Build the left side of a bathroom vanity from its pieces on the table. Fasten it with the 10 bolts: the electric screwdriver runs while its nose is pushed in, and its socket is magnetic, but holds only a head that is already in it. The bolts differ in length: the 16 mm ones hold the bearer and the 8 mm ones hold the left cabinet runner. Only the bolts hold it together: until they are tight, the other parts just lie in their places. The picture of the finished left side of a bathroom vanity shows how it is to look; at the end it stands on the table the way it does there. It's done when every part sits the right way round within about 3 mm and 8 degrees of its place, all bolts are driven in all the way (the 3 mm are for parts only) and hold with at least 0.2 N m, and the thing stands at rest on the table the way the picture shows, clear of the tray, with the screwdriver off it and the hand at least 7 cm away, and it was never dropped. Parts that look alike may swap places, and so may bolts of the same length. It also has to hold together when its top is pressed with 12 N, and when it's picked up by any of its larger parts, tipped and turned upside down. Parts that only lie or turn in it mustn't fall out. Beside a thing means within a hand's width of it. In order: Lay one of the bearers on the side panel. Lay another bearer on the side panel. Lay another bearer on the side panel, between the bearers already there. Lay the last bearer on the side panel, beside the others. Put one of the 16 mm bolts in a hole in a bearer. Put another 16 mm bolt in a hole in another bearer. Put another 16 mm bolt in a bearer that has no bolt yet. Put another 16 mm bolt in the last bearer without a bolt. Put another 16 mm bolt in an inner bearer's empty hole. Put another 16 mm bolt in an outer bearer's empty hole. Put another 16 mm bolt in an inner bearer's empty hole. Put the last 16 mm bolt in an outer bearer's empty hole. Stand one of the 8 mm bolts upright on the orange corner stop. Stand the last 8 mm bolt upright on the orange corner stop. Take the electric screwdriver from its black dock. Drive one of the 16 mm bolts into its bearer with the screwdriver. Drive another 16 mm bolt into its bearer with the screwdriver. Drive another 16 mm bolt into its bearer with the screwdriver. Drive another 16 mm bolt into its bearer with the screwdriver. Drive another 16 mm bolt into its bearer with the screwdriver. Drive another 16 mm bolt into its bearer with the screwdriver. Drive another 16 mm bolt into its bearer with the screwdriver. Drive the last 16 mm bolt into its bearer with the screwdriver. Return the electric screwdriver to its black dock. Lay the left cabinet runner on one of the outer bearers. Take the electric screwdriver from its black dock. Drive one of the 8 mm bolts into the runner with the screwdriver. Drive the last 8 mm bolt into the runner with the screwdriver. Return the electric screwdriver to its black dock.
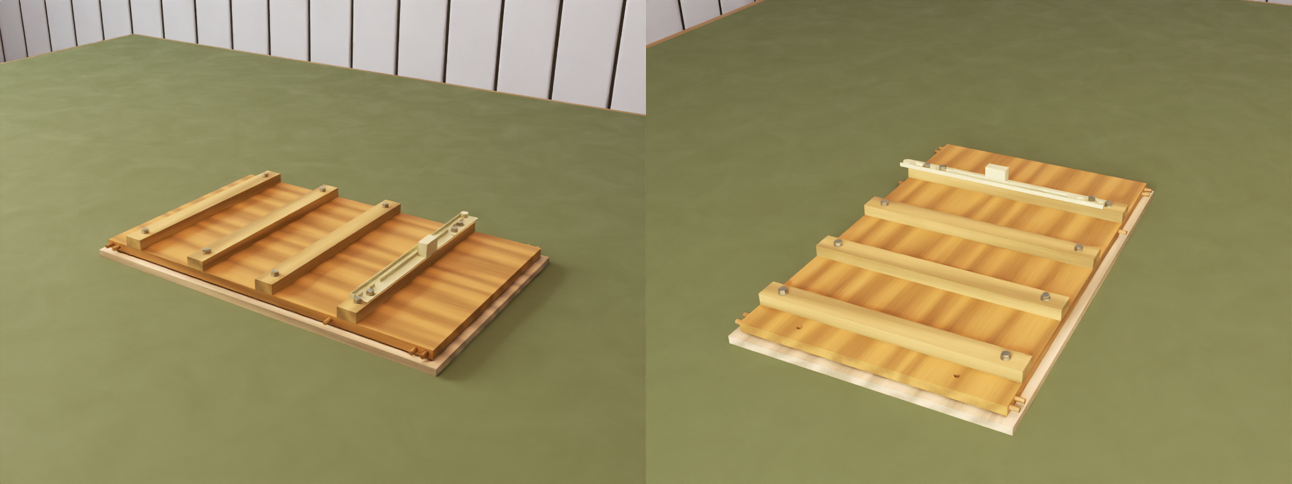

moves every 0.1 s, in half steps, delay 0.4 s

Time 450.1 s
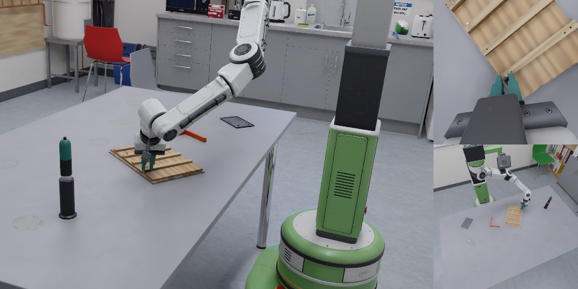C521 R448673632489591541598505517014e523580633

hold
hold
hold
hold
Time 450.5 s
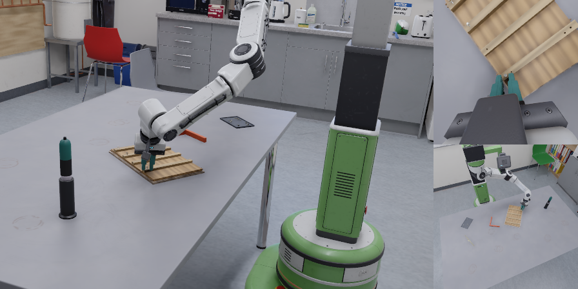C521 R448673632489591541598505517014e523580633

hold
hold
hold
hold
